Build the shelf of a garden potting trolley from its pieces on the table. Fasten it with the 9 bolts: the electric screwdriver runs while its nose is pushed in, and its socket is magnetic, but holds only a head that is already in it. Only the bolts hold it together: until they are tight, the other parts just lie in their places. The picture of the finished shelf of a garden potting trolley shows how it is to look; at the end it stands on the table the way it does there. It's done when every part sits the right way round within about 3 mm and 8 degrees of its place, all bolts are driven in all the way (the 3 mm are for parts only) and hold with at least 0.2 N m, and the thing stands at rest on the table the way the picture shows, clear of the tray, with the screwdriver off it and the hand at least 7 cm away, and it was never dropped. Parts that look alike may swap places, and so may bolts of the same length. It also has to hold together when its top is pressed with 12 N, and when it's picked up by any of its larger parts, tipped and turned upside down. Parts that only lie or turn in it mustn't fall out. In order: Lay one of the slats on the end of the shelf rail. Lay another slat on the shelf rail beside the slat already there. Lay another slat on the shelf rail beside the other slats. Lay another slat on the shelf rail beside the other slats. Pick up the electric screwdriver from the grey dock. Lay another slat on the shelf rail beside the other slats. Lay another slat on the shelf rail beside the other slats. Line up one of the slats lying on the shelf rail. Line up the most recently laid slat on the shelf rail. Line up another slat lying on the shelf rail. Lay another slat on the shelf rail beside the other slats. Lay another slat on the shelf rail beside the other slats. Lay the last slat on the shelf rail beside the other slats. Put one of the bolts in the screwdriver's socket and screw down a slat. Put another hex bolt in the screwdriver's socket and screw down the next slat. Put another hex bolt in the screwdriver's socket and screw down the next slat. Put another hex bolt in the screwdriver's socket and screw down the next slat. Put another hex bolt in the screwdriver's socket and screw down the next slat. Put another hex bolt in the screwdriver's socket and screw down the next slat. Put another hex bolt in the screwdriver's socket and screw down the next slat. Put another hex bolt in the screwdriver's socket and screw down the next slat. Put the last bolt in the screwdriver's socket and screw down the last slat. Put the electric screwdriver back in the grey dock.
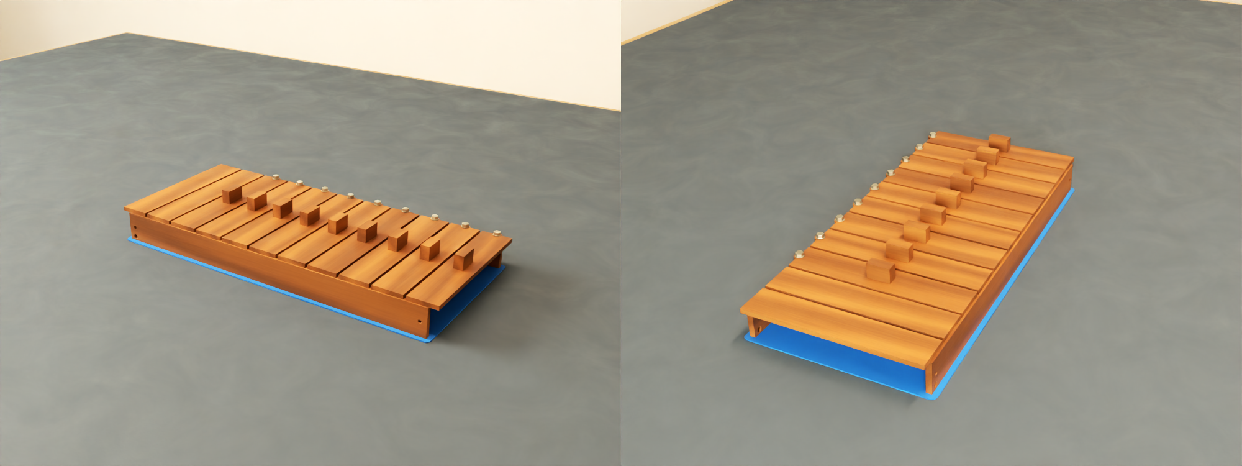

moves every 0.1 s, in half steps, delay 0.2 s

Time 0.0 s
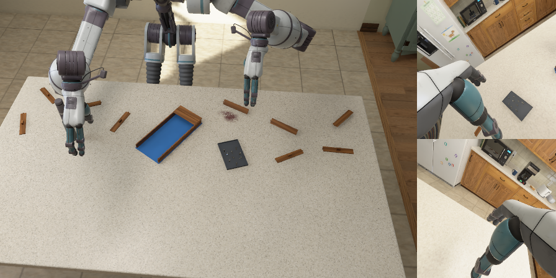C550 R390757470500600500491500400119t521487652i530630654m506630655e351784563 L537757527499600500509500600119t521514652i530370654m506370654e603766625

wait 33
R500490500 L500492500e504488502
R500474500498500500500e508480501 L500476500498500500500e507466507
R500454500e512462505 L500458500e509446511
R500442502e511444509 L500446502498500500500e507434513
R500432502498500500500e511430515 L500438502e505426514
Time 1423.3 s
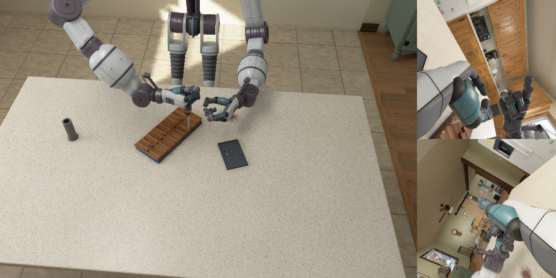C550 R492776550586490549550503413000t587616598i532549585m507546577e359712591 L493794538402479494496491599001t524457633i527426636m508446592e563802680

hold
hold
R500502500
hold
R500502500
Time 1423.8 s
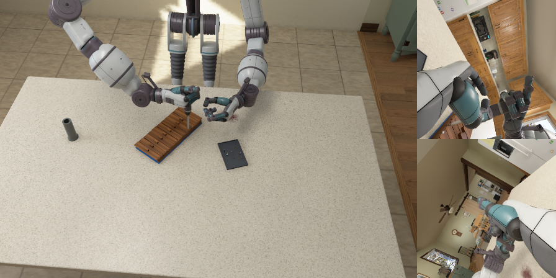C550 R492775550586490549550503413000t587616598i532549585m507546577e358712591 L492794538402479494496491599001t524457633i527426636m508446592e563802680

hold
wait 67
R500500500
R500496500
hold
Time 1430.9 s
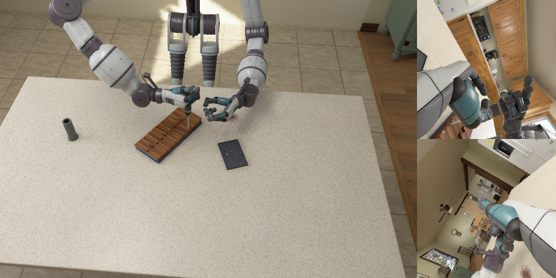C550 R492776550586490549550503413000t587616598i532549585m507546577e359712591 L493794538402479494496491599001t524457633i527426636m508446592e563802680

hold
hold
R502500502
hold
R500502500
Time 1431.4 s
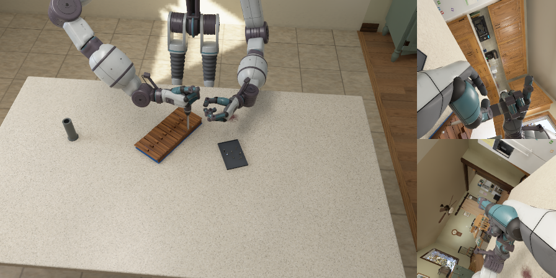C550 R492775550586490549550503413000t587616598i532549585m507546577e358712591 L492794538402479494496491599001t524457633i527426636m508446592e563802680

hold
R500502500
hold
hold
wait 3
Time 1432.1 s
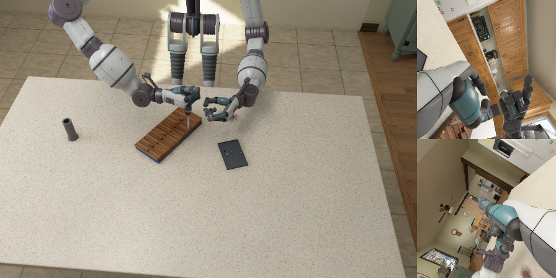C550 R492776550586490549550503413000t587616598i532549585m507546577e359712591 L493794538402479494496491599001t524457633i527426636m508446592e563802680

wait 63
R500500500
R500496500
hold
hold
hold
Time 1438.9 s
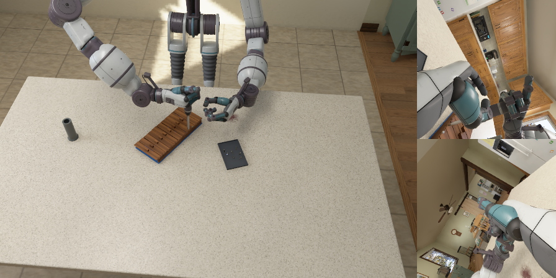C550 R492776550586490549550503413000t587616598i532549585m507546577e358712591 L493794538402479494496491599001t524457633i527426636m508446592e563802680

hold
hold
R500502500
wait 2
R500502500
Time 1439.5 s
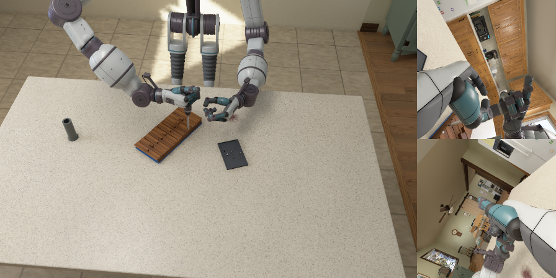C550 R492776550586490549550503413000t587616598i532549585m507546577e359712591 L493794538402479494496491599001t524457633i527426636m508446592e563802680

hold
hold
hold
hold
hold
hold
hold
R500500500
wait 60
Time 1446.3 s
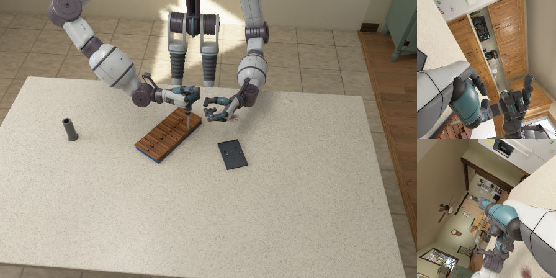C550 R492776550586490549550503413000t587616598i532549585m507546577e359712591 L493794538402479494496491599001t524457633i527426636m508446592e563802680

R500498500
R500496500
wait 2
R500498500500500500500
R502500500
hold
R500502500
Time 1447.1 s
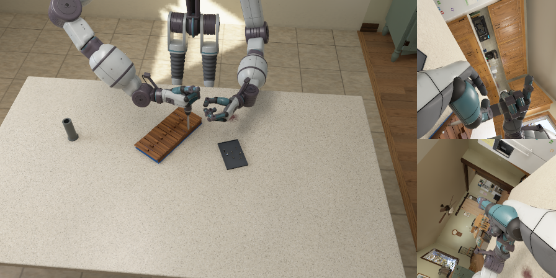C550 R492775550586489549550503413000t587616598i532549585m507546577e358712591 L492794538402479494496491599001t524457633i527426636m508446592e563802680

hold
R500502500
hold
hold
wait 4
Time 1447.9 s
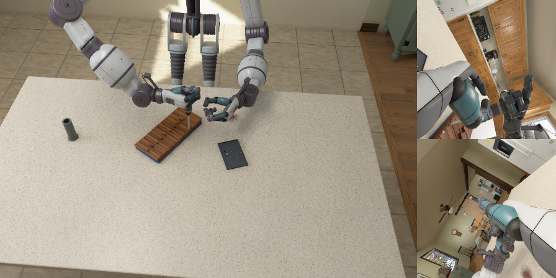C550 R492776550586490549550503413000t587616598i532549585m507546577e359712591 L493794538402479494496491599001t524457633i527426636m508446592e563802680

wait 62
R500498500
R500496500
hold
Ri500501496
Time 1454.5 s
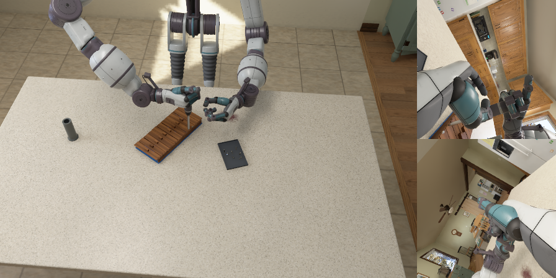C550 R492776550586490549550503413000t587616598i532548585m507546577e359712591 L493794538402479494496491599001t524457633i527426636m508446592e563802680

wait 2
R500502500
hold
R500502500
R500502502
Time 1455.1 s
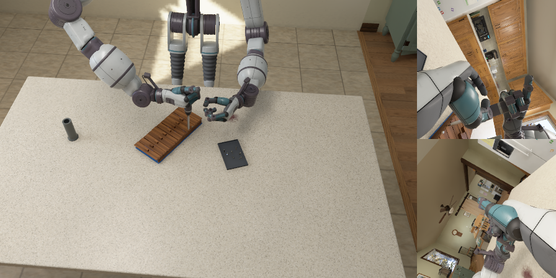C550 R492775550586489549550503413000t587616598i532549585m507546577e359712591 L493794538402479494496491599001t524457633i527426636m508446592e563802680

hold
R500502500
hold
hold
hold
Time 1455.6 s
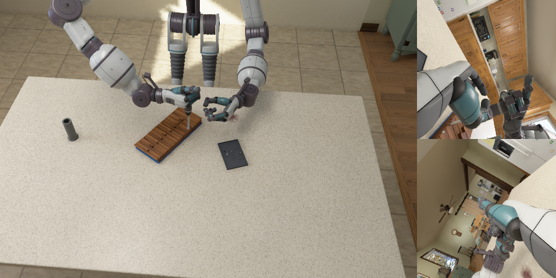C550 R492776550586490549550503413000t587616598i532549585m507546577e359712591 L493794538402479494496491599001t524457633i527426636m508446592e563802680

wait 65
R500498500
R500496500
hold
hold
Rm500501496
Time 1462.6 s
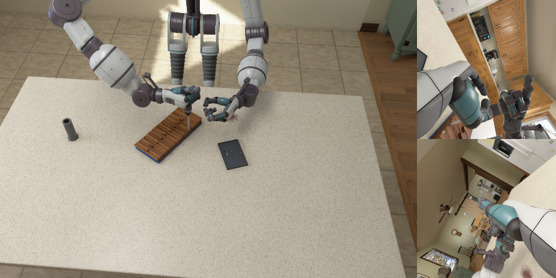C550 R492775550586490549550503413000t587616598i532549585m507546577e359712591 L492794538402479494496491599001t524457633i527426636m508446592e563802680

R500500500
R500502500
R500502500
R500502500
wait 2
R500502500
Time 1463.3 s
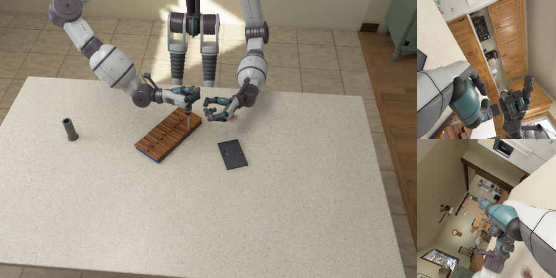C550 R492775550586490549550503413000t587616598i532548585m507546576e359712591 L493794538402479494496491599001t524457633i527426636m508446592e563802680

hold
hold
hold
hold
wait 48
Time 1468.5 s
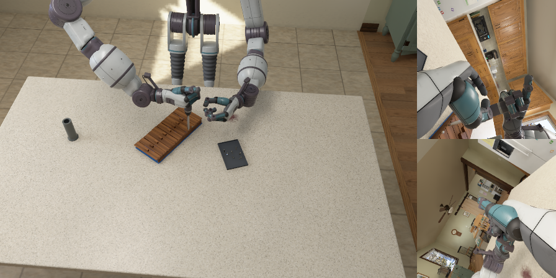C550 R492776550586490549550503413000t587616598i532548585m507546576e359712591 L493794538402479494496491599001t524457633i527426636m508446592e563802680

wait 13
R500500500
R500496500
hold
hold
hold
R502500500
hold
R500502500
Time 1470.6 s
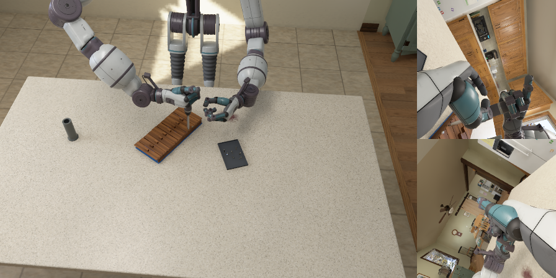C550 R492775550586489549550503413000t587616598i532548585m507546576e359712591 L492794538402479494496491599001t524457633i527426636m508446592e563802680

R500502500
hold
hold
R500502500
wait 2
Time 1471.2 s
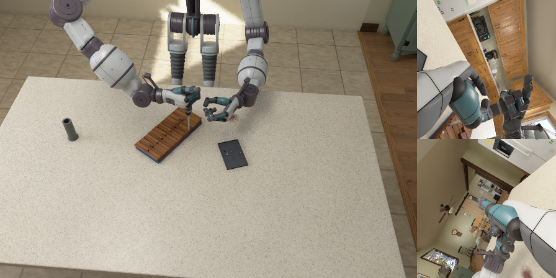C550 R492776550586490549550503413000t587616598i532548585m507546576e359712591 L493794538402479494496491599001t524457633i527426636m508446592e563802680

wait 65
R500500500
R498498500
R498496500
hold
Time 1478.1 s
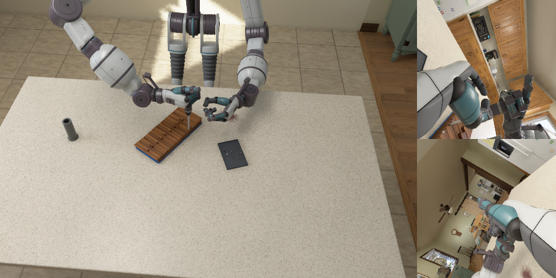C550 R492776550586490549550503413000t587616598i532548585m507546576e359712591 L493794538402479494496491599001t524457633i527426636m508446592e563802680

Rm500502496
R502500500
hold
R500502500
hold
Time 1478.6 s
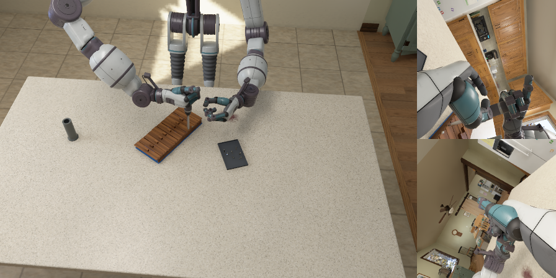C550 R492775550586489549550503413000t587616598i532548585m507546576e359712591 L492794538402479494496491599001t524457633i527426636m508446592e563802680

R500502500
hold
hold
hold
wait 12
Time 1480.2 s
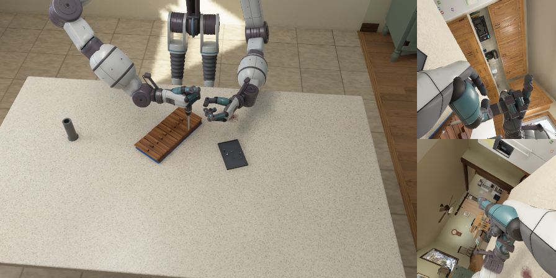C550 R492776550586490549550503413000t587616598i532548585m507546576e359712591 L493794538402479494496491599001t524457633i527426636m508446592e563802680

hold
hold
hold
hold
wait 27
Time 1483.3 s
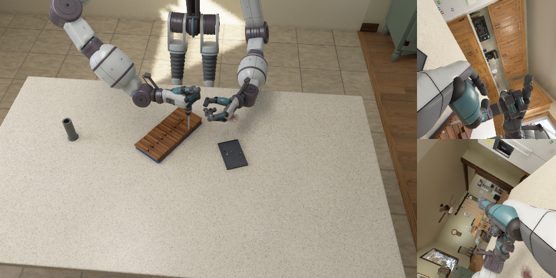C550 R492776550586490549550503413000t587616598i532548585m507546576e359712591 L493794538402479494496491599001t524457633i527426636m508446592e563802680

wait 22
R500498500
hold
hold
hold
R500498500
hold
R500500500
R500502500
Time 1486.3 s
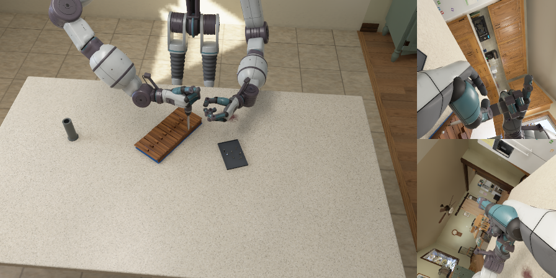C550 R492775550586489549550503413000t587616598i532548585m507546576e359712591 L492794538402479494496491599001t524457633i527426636m508446592e563802680

R500502500
hold
hold
R500502500
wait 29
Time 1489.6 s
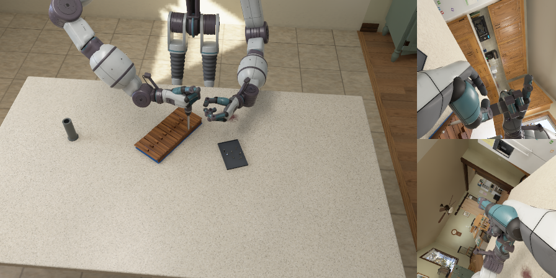C550 R492776550586490549550503413000t587616598i532548585m507546576e359712591 L493794538402479494496491599001t524457633i527426636m508446592e563802680

hold
hold
hold
hold
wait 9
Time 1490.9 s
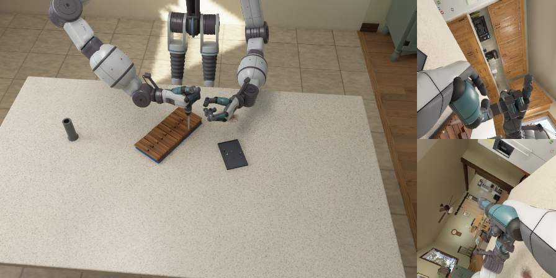C550 R492776550586490549550503413000t587616598i532548585m507546576e359712591 L493794538402479494496491599001t524457633i527426636m508446592e563802680

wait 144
R500498500
R500496500
R500494498
R502492498
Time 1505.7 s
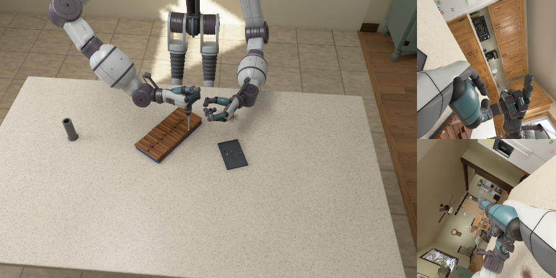C550 R492775550586490549550503413000t587616598i532548585m507546576e359712591 L493794538402479494496491599001t524457633i527426636m508446592e563802680

R502492498
R502494498
R502496498
hold
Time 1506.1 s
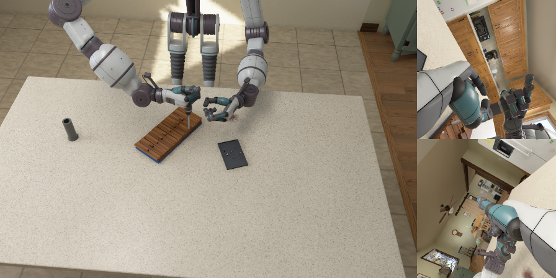C550 R492774549586489549550503413000t587616598i532548585m507546576e359712591 L492794538402479494496491599001t524457633i527426636m508446592e563802680

hold
hold
hold
hold
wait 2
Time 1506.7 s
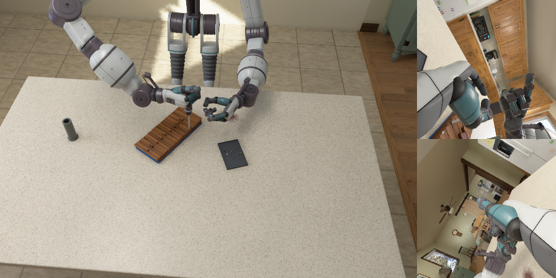C550 R493774549586489549550503413000t587616598i532548585m507546576e359712590 L492794538402479494496491599001t524457633i527426636m508446592e563802680

hold
hold
hold
hold
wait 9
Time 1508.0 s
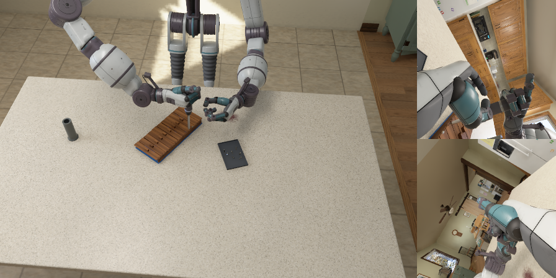C550 R493774549586489549550503413000t587616598i532548585m507546576e359712590 L492794538402479494496491599001t524457633i527426636m508446592e563802680

hold
hold
hold
hold
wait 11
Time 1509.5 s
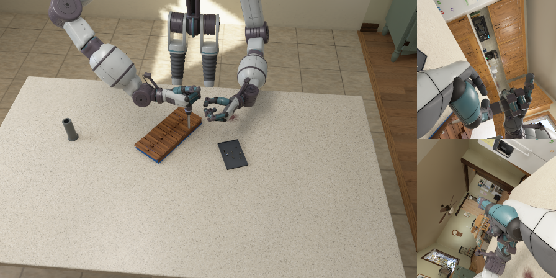C550 R493774549586489549550503413000t587616598i532548585m507546576e359712590 L492794538402479494496491599001t524457633i527426636m508446592e563802680

hold
hold
hold
hold
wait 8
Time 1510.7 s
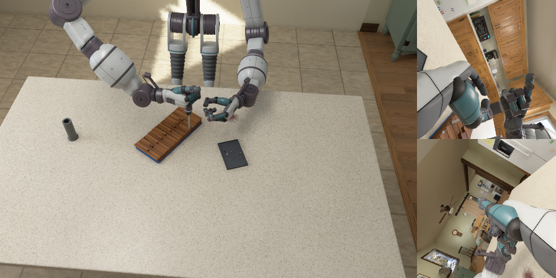C550 R493774549586489549550503413000t587616598i532548585m507546576e359712590 L492794538402479494496491599001t524457633i527426636m508446592e563802680

hold
hold
hold
hold
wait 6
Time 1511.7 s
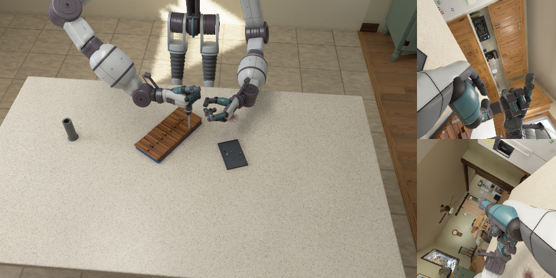C550 R493774549586489549550503413000t587616598i532548585m507546576e359712590 L492794538402479494496491599001t524457633i527426636m508446592e563802680

hold
hold
hold
hold
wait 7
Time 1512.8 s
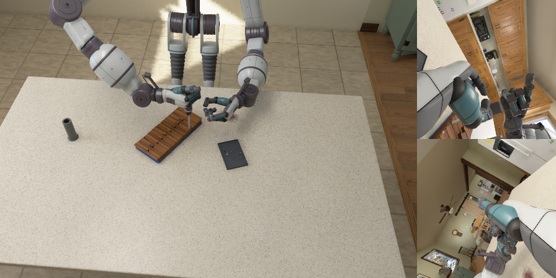C550 R493774549586489549550503413000t587616598i532548585m507546576e359712590 L492794538402479494496491599001t524457633i527426636m508446592e563802680

hold
hold
hold
hold
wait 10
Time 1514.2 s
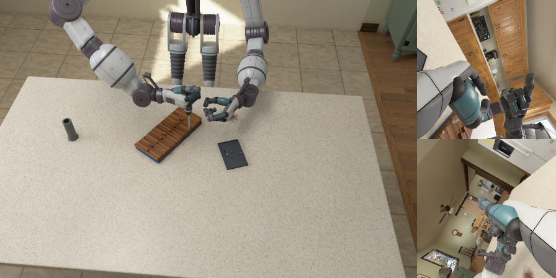C550 R493774549586489549550503413000t587616598i532548585m507546576e359712590 L492794538402479494496491599001t524457633i527426636m508446592e563802680

hold
hold
hold
hold
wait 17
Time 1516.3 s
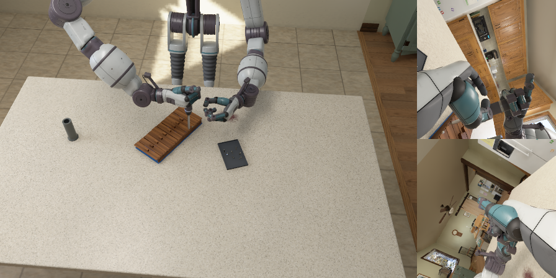C550 R493774549586489549550503413000t587616598i532548585m507546576e359712590 L492794538402479494496491599001t524457633i527426636m508446592e563802680

hold
hold
hold
hold
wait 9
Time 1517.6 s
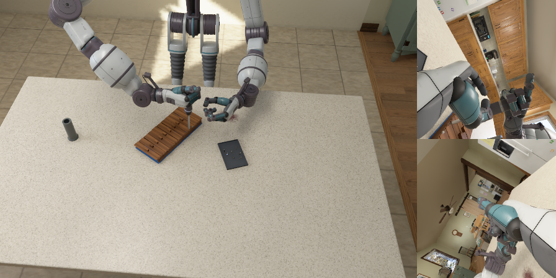C550 R493774549586489549550503413000t587616598i532548585m507546576e359712590 L492794538402479494496491599001t524457633i527426636m508446592e563802680

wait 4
R500500500
R498502502
R498504502
R498504502
R498504502
hold
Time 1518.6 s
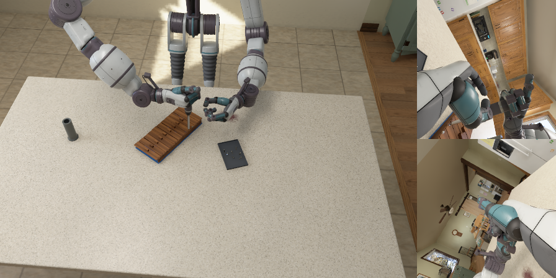C550 R492775549586489549550503413000t587616598i532548585m507546576e359712591 L493794538402479494496491599001t524457633i527426636m508446592e563802680

R498502500
R500502500
R500502500
hold
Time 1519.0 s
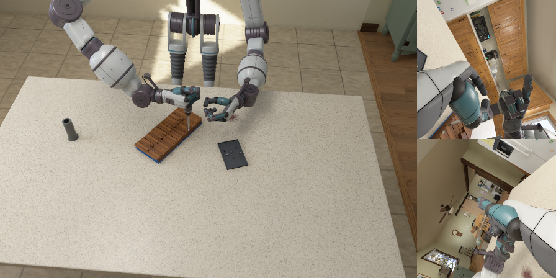C550 R492775549586489549550503413000t587616598i532548585m507546576e359713591 L492794538402479494496491599001t524457633i527426636m508446592e563802680

hold
hold
hold
hold
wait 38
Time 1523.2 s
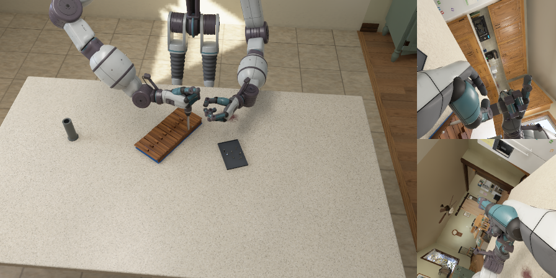C550 R492776549586489549550503413000t587616598i531548585m507546576e359713591 L492794538402479494496491599001t524457633i527426636m508446592e563802680

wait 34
R500500498
hold
R500502500
hold
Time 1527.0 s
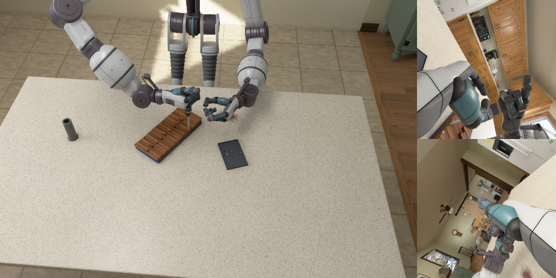C550 R492776549586489549550503413000t587616598i531548585m507546576e359713591 L492794538402479494496491599001t524457633i527426636m508446592e563802680

R500502500
R500502500
hold
R500502502
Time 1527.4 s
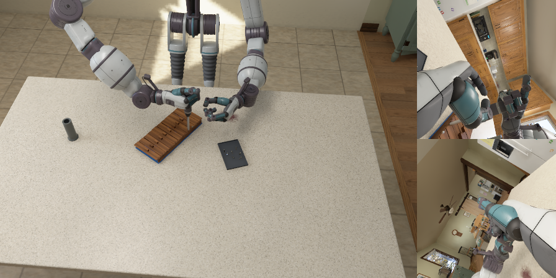C550 R492777549586489549550503413000t587616598i531548585m507546576e359713591 L492794538402479494496491599001t524457633i527426636m508446592e563802680

hold
R500502500
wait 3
R500500500
hold
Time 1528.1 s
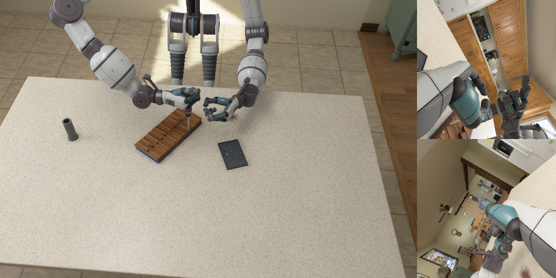C550 R492777549586490549550503413000t587616598i532548585m507546576e359713591 L493794538402479494496491599001t524457633i527426636m508446592e563802680

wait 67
R502500502
R504500502
R504500502
hold
R502500502
